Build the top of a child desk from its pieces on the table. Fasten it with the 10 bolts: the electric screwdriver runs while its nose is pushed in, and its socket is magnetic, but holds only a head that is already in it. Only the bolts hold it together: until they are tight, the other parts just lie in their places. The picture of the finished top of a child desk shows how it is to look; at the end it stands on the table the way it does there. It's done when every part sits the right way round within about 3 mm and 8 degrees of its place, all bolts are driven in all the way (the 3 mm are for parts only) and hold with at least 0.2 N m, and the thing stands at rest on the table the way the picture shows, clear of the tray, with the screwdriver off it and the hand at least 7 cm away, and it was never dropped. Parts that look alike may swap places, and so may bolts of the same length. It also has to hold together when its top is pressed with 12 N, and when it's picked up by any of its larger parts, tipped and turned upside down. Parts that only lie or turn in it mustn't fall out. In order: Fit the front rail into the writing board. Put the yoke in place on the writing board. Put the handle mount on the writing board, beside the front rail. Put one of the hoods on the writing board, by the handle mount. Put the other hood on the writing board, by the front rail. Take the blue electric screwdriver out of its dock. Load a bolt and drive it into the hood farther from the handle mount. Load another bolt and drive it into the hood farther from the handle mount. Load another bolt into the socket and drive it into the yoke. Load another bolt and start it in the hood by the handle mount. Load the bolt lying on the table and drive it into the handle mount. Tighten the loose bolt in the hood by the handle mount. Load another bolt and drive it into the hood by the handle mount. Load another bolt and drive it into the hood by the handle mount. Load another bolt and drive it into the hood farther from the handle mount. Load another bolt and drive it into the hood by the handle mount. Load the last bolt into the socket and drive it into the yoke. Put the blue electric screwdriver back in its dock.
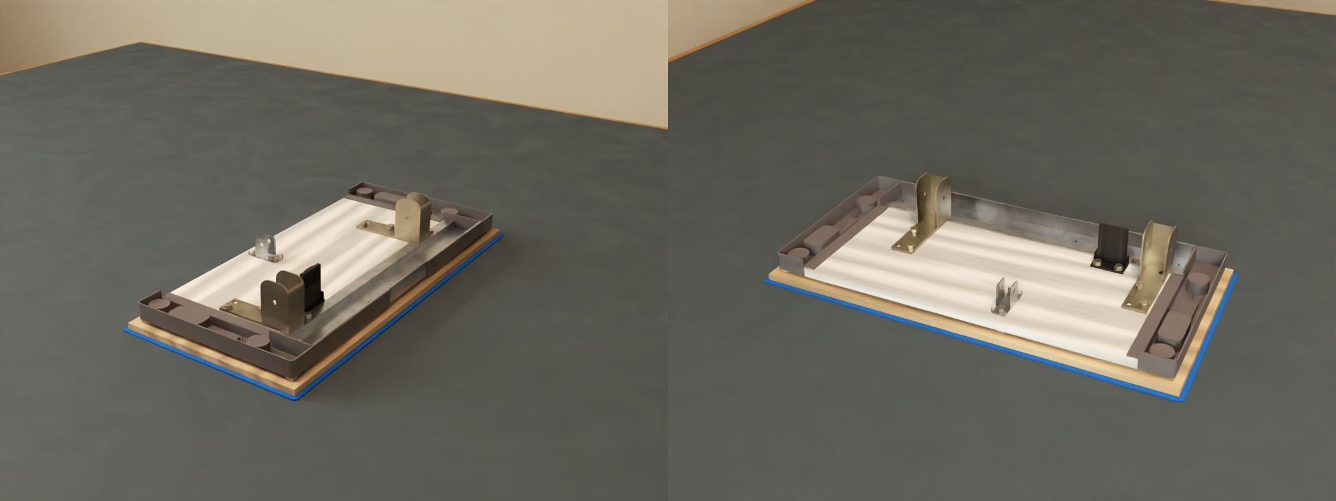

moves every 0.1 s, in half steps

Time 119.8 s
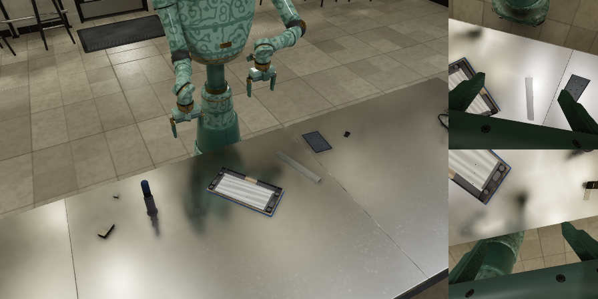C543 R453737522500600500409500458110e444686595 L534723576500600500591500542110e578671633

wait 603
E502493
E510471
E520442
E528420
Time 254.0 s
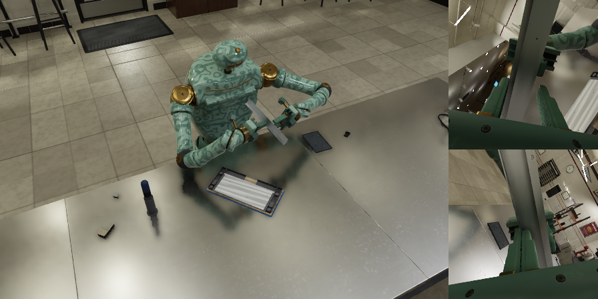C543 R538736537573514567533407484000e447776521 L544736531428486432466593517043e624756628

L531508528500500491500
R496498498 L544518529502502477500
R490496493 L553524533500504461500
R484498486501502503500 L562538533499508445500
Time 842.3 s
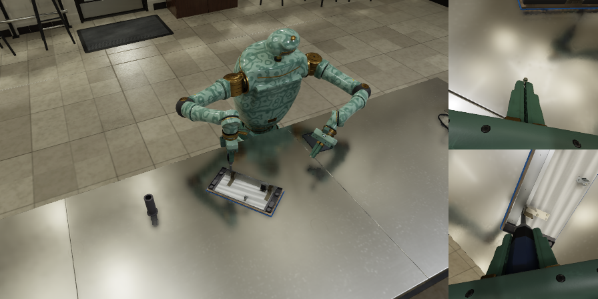C543 R499769514500600499517499401029e447732563 L597790536447572456436500577002e671752616

hold
hold
hold
hold
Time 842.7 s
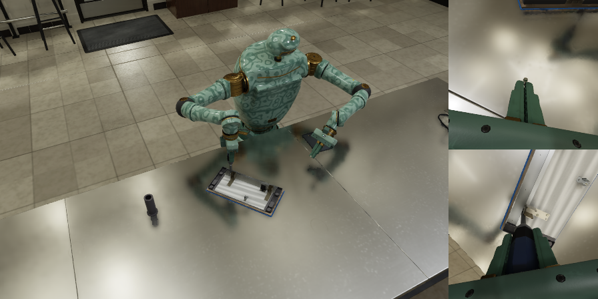C543 R499769515500600499517499401029e447732563 L597790536447572456436500577002e671752616

hold
hold
hold
hold
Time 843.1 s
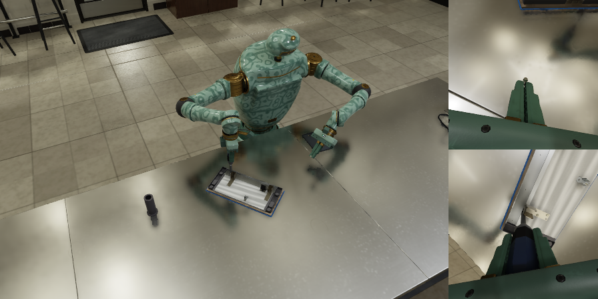C543 R499770514500600499517499401029e447732563 L597790536447572456436500577002e671752616

hold
hold
hold
hold
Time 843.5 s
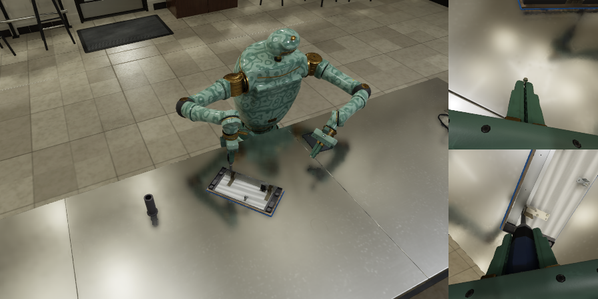C543 R499770514499600499518499402029e447732563 L597790536447572456436500577002e671752616

hold
hold
hold
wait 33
R499504502
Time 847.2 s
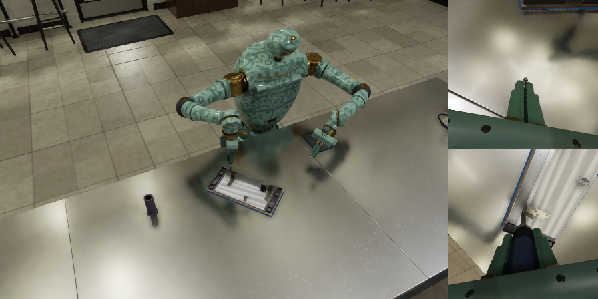C543 R499770514500600499517499401029e447732563 L597790536447572456436500577002e671752616

R499502502
R499496502
R499486502
R499476502
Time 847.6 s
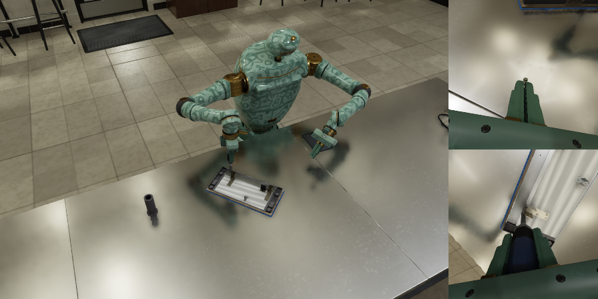C543 R499768514500600500517500401029e447732562 L597790535447572456436500577002e671752616

R498460504
R500452504
R505444502
R514446502
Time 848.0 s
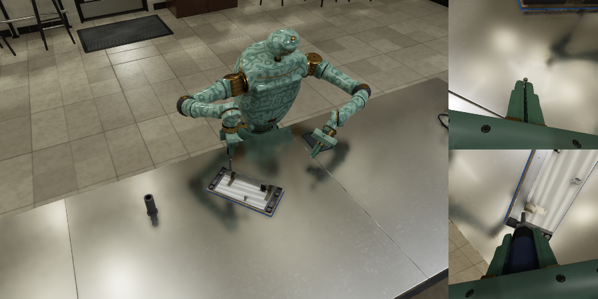C543 R499759515499600500517500401029e449728561 L597790535447572456436500577002e671752616

R529456504500500496500
R551470503500500491500
R574488502501500487500
R588500504504498486500
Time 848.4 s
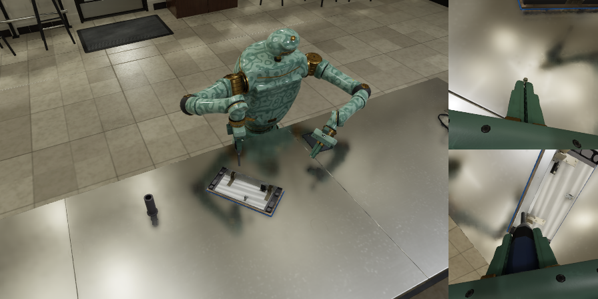C543 R510752515505600501517500401029e454725557 L597790535447572456436500577002e671752616

R597504504505498485500
R600504506507500484500
R603502509508500482500
R603502509511500481500
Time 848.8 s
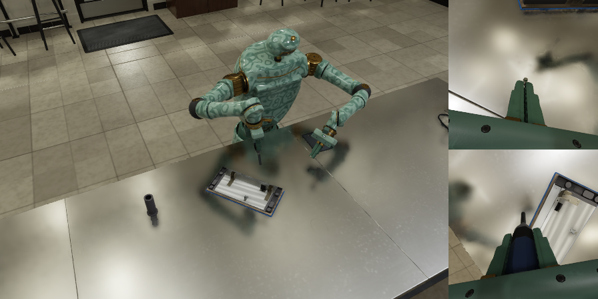C543 R532754516516598506517503402029e465725550 L597790535447572456436500577002e671752616

R605504510513500480500
R605504510515498481500e558506473
R604502512515498481500
R600500512518500480500
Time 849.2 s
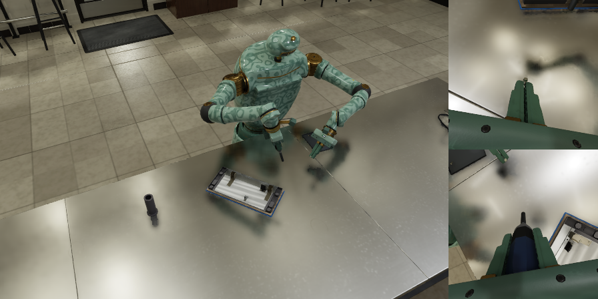C543 R555755518529594518520512403029e478726543 L597790535447572456436500577002e671752616

R598500511520500480500
R594504510521498483500
R587510511520498485500
R569514511517500488500
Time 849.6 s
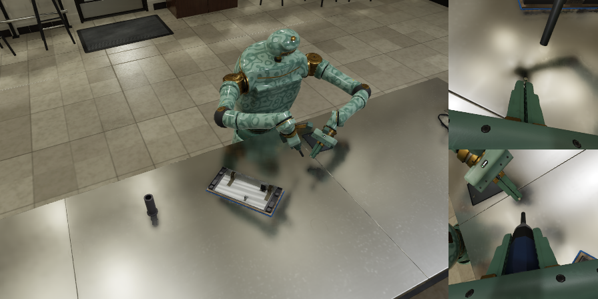C543 R575756520540586533523525406029e494730539 L597790535447572456436500577002e671752616

R546514510510502492500
R526512510
R512508508502500496500
R505504504
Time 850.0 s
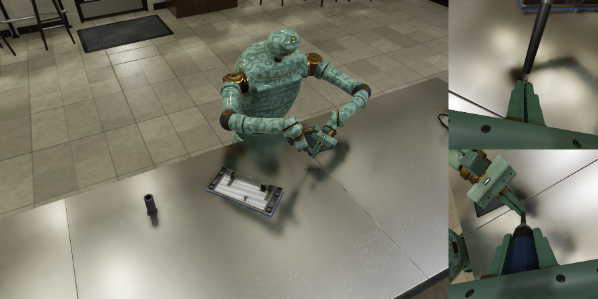C543 R582759522543582536524529407029e498733539 L597790535447572456436500577002e671752616

hold
hold
hold
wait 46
R498500504
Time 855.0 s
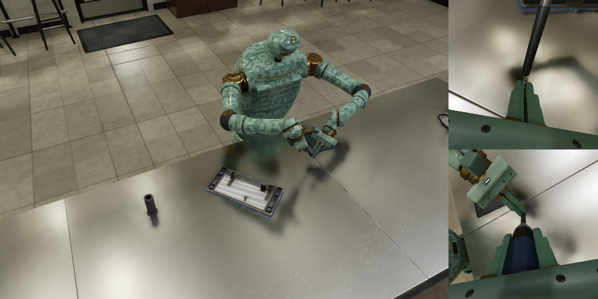C543 R583760522544582537524529407029e498733539 L597790535447572456436500577002e671752616

R496508505
R496510505
R499508506 L499498502
R502502505496492498500
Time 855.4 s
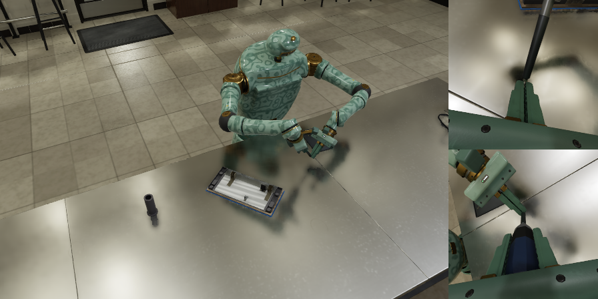C543 R582762523544582537524529407029e497735539 L597790535447572456436500577002e671752616

R503500503491482491500
R501500503478462481500
R499500502465436471500
R499498502457422465500
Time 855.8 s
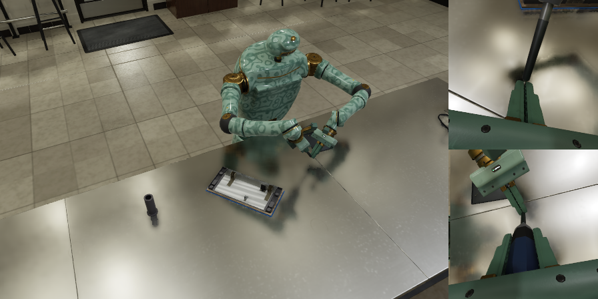C543 R583763523544582537553509416029e498738539 L597790535447573456436500577002e671752616

R501498503455418462500
R501500503460426467500
R501500503469446475500
R501500503493488492500
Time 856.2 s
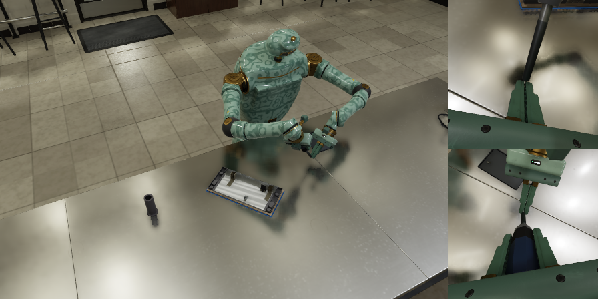C543 R583763524544582536586473457029e501744539 L597790535447573456436500577001e671752616

R501498503520540518500
R501496503540574533500
R499498502545584536500
R499498502542580534500
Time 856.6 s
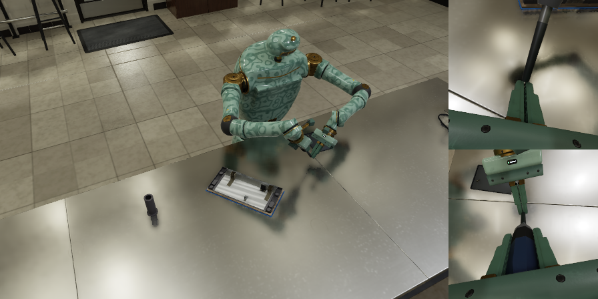C543 R583763524544582537560503420029e499740539 L597790536447573456436500577002e671752616

R501498503537568530500e491470500
R501498503524544520500
R501498503505508504500
R500498500495490496500
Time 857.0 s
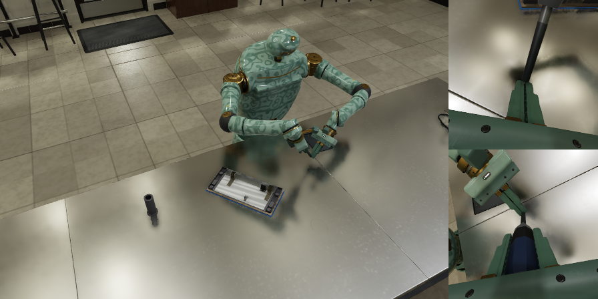C543 R583763524543582537531525408029e498735539 L597790536447573456436500577001e671752616

hold
hold
hold
hold
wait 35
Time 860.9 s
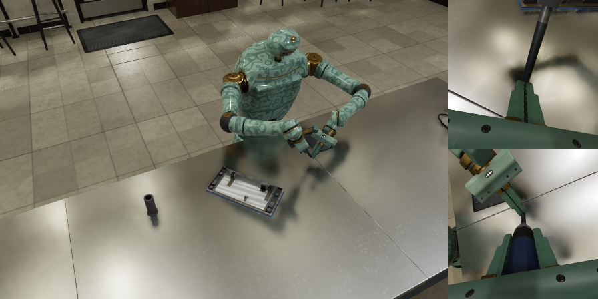C543 R583763524543582537534523409029e498736539 L597790535447573456436500577002e671752616

L499498502500500500514
hold
hold
R497494501 L501498503
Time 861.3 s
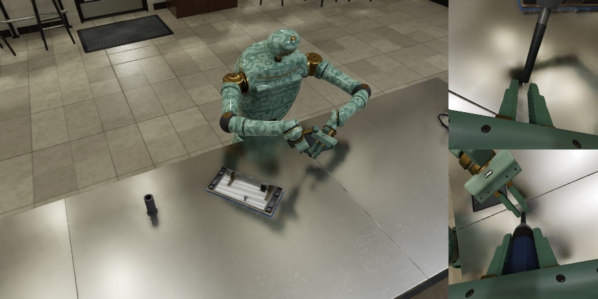C543 R583763524543582537534523409029e498736539 L597790535447573456436500577016e671752616

R496492500 L505494504
R491486496498500499500 L508490510501502498500
R486478492497500501500 L511488518502504496503
R473472481493500506500 L512490536503512488500
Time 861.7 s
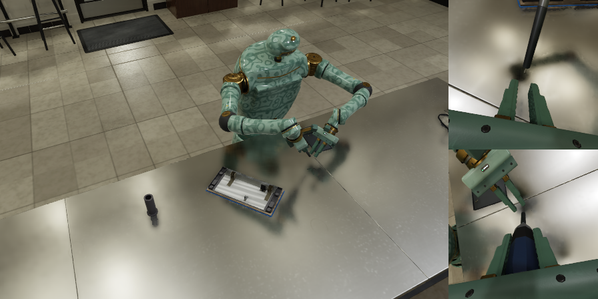C543 R581760522543583536534522409029e497734539 L599789538447574458438500579019e673750618

R459468470489500510500 L514494557505522478494
R446466460484500515500 L516500573509530471500
R435466455480500520500 L514506585512538464496e510444507
R428466450475500522500 L515510592512542459500
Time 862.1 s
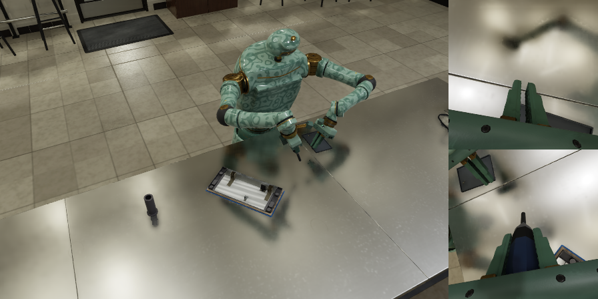C543 R568753512532592524532514406029e495727540 L602789555458587475460507591009e676741620

R425464447472500518500 L516510595512542459500
R425462447470502517500 L516512595513544457500
R428462446469504515500 L517512593513544457500
R432464447469504515500 L517508589514540460500
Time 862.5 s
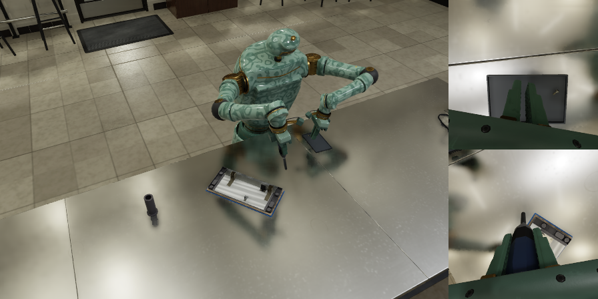C543 R552746500520598502529496404029e489720542 L606792575482598492494507600009e676730620

R435468453473504516500 L515504579512536464500
R444488464484504517500 L510504561509528471500
R454514475495502520500 L507504543506520481500
R469540486504502520500 L505502522505510489500
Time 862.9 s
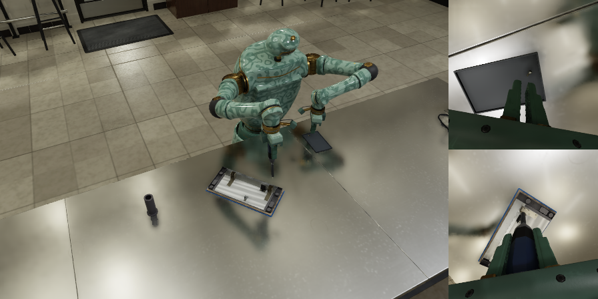C543 R541746493507600493529492405029e487718543 L608793586499600500513501599009e673722618

R486558498510500516500
R492562503512500512500
R498552504
R501536503501500503500
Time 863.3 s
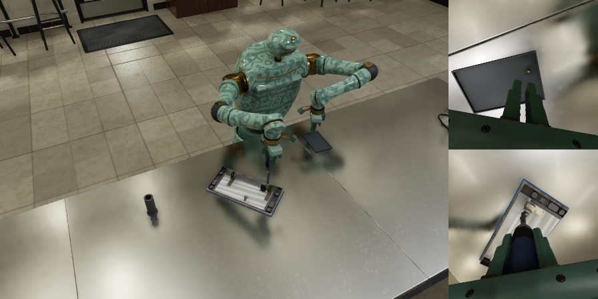C543 R540759493499600500529500404029e489723541 L608793587500600500513500599009e672722617

R499522502
R499510502
hold
hold
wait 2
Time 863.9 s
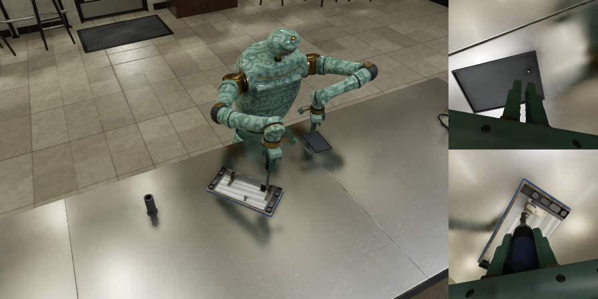C543 R539762493499600500529500404029e488725541 L608793587500600500513500599009e672722617

hold
hold
hold
hold
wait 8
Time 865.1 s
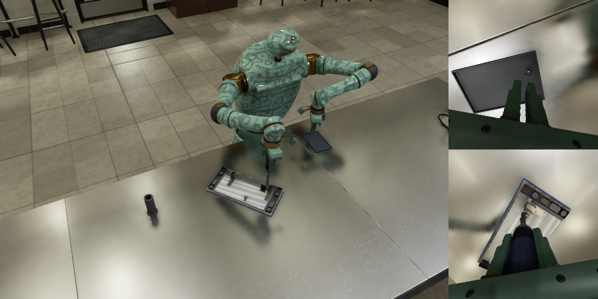C543 R539762493499600500529500404029e488725541 L608793587500600500513500599009e672722617

hold
hold
hold
hold
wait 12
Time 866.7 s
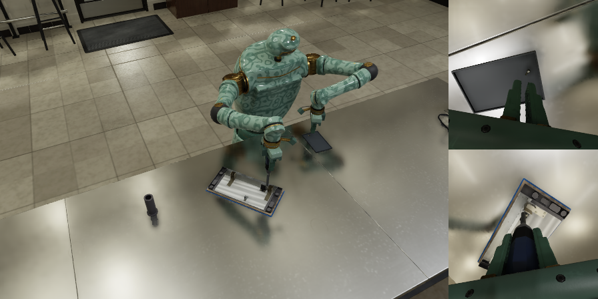C543 R539762493499600500529500404029e488725541 L608793587500600500513500599009e672722617

R499500502 L498504504500508500500
R502506501 L498518504500520500500
R502512501 L498530504500530500500
R501516503 L498536504500536500500
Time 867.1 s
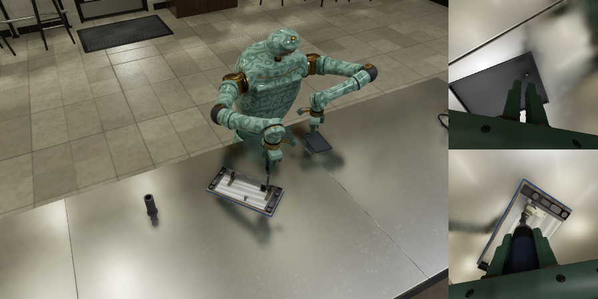C543 R540764493499600500529500404029e488726541 L608798587500600501530499595009e672723616

R501514503 L498532504500530500500
R501508503 L499518502500516500500
R499502502 L499508502
R499500502
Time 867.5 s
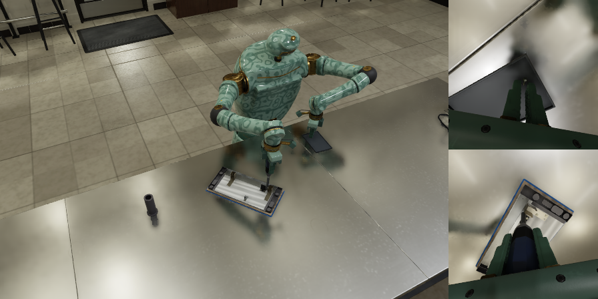C543 R540766493499600500529500404029e488728541 L608802587500600501540499592009e671725615

R499502502 L499500502
R500504500 L500500500
hold
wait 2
L499500502500500500492
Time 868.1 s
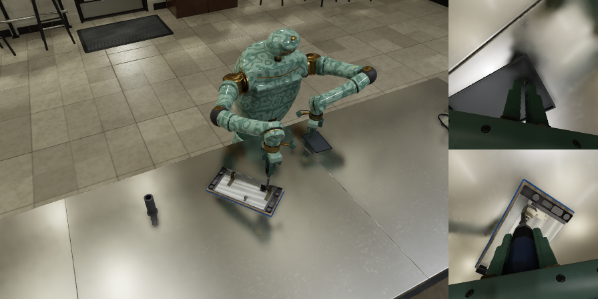C543 R540767493499600500529500404029e488728541 L608802587500600501540499592009e671725615

hold
hold
hold
hold
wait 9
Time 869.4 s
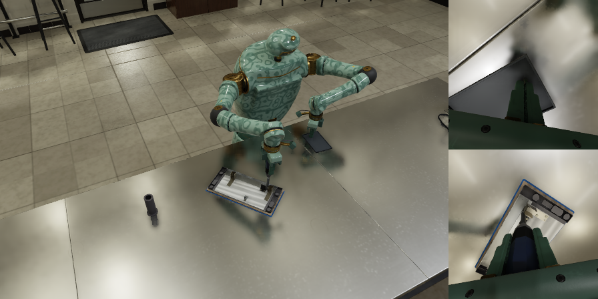C543 R540767493499600500529500404029e488728541 L608802587500600501540499592002e671725615

hold
R499500502 L499496502
R499504502 L499492502
R502506501 L499482497499498502500
R502508501 L499472493498496504500
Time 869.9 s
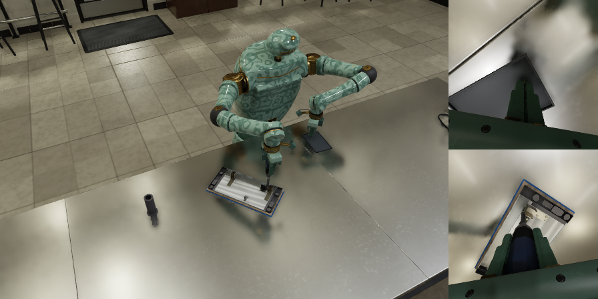C543 R540768493499600500529500404029e488729541 L608800587500600501539500592002e671725615

R500510500 L496470480499488508500
R499510502 L492474464497478516500
L486482443497466527500
R500508500 L481488426495456535500
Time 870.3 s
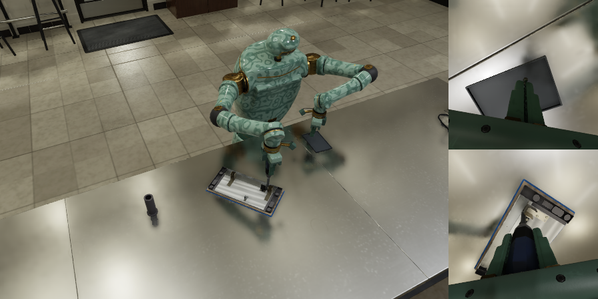C543 R540769493499600499529499404029e487729541 L606795579488599498523505597002e673726618

L480492417494450539500
L480494412493448541500
L478494411493446541500
L480494408493446541500
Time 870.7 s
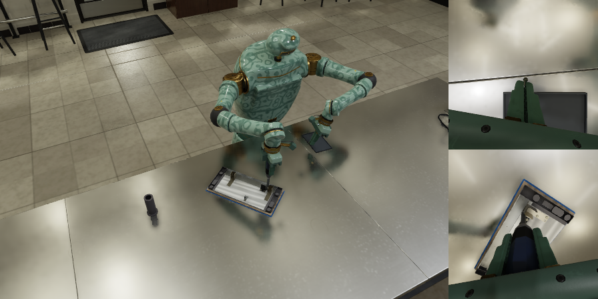C543 R540769493499600499529500404029e488729540 L602793563466593487488510599002e675738618

L482494409493446541500
L484496409493448541500
L487494422493456534500e489540495
L489490438493466525500
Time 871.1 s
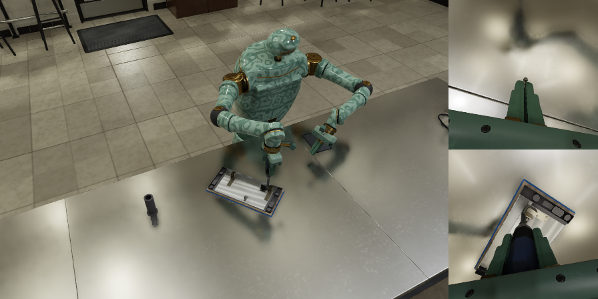C543 R540769493499600500529500404029e488729541 L598792542448578464446503584002e673748617

L490490458494476517500
L493492477498486510500
hold
L499496497
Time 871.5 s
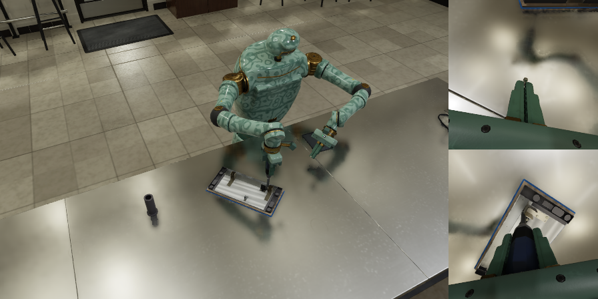C543 R540769493499600500529500404029e488729541 L597791535447573457436499577002e671751616

hold
hold
hold
hold
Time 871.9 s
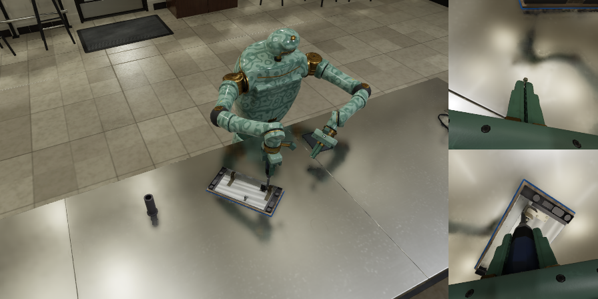C543 R540769493499600500529500404029e488729541 L597791535447573456436499577002e671751616

hold
hold
R500508500
R499508502
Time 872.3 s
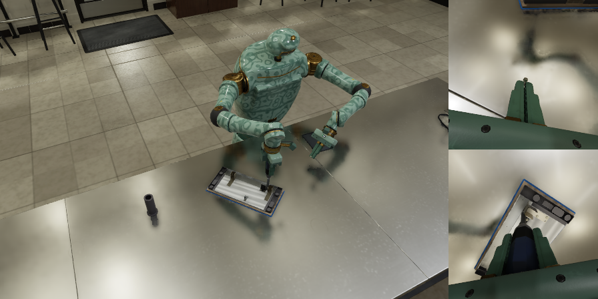C543 R540769493499600500529500404029e488729541 L597791535447573457436499577002e671751616

R499508502
R500508500
hold
hold
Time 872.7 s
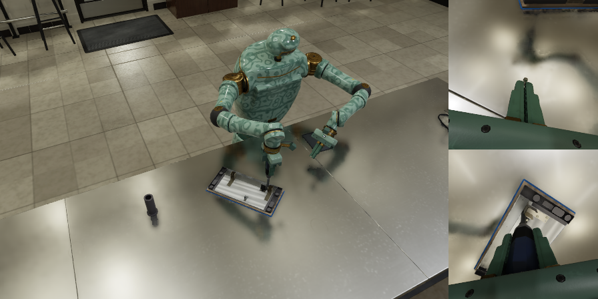C543 R540769493499600500529500404029e488729541 L597791535447573457436499577002e671751616

hold
hold
hold
hold
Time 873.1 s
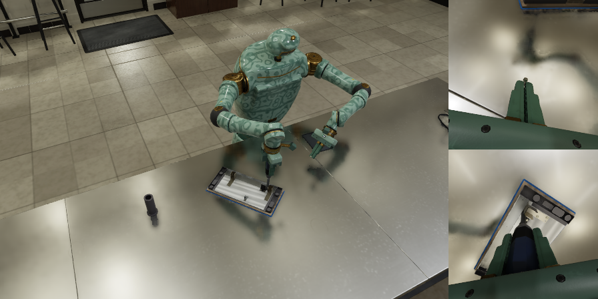C543 R540769493499600500529500404029e488729541 L597791535447573457436499577002e671751616

hold
R500508500
hold
R500510500
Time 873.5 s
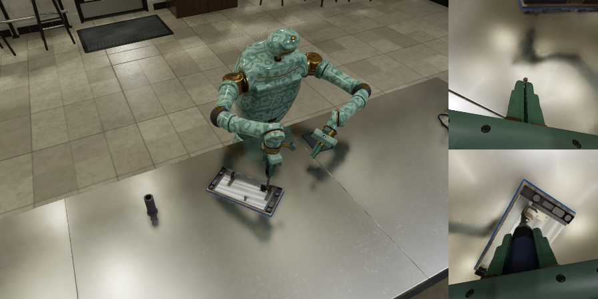C543 R540769493499600500529500404029e488730541 L597790535447573457436499577002e671751616

hold
hold
hold
hold
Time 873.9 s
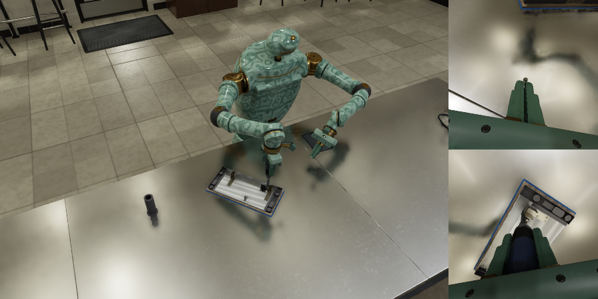C543 R540770493499600500529500404029e488730540 L597790535447573456436499577002e671751616

hold
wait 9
R499504502
R499500502
R500494500
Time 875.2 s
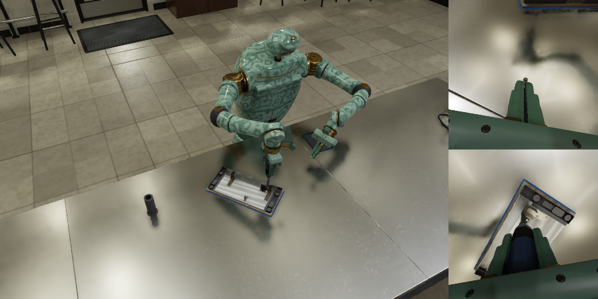C543 R540769493499600499529500404029e487729541 L597791535447573457436499577002e671751616

R500484500
R499470502
R499452502
R501444503 L498498504
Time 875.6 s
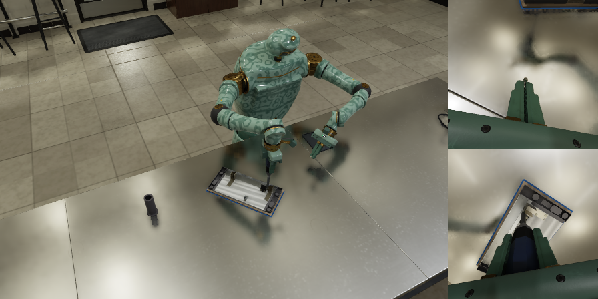C543 R540763493499600500529500404029e488726541 L597790535447573457436499577002e671751616

R505444504501500498500
R516450514504500495500
R531462525509500489500
R551480538514500482500
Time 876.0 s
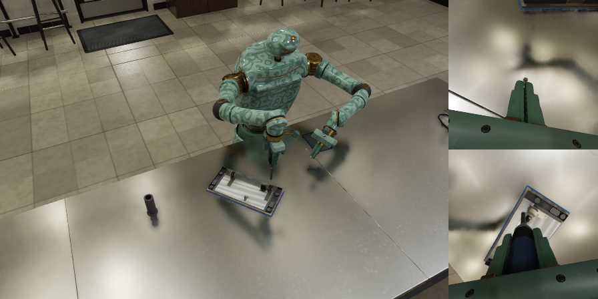C543 R544753495504600503528502404029e491720541 L597791535447573457436499577002e671751616

R569494551520500476500
R581502558523500473500
R586504563525500469500
R588506564525500469500
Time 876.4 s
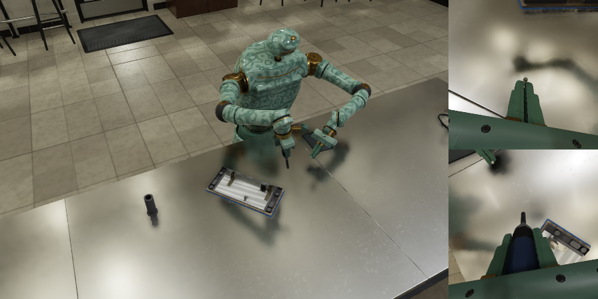C543 R561754507523595519530512405029e494723540 L597791535447573457436499577002e671751616

R586508563525500469500
R580512556521500472500
R565514545517500477500
R546514534513500486500
